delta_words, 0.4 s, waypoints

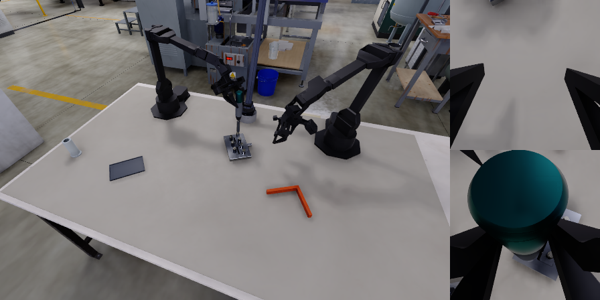R 52 528 810, 45 71 -54, -78 1 -63, 31. L 211 625 698, -30 95 10, 34 1 94, 66. Camera 738, -1 71 71, 100 2 0

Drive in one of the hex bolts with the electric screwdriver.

R up 3 away 1 tipaway 0 close 5 L down 1 away 1 tipaway 0
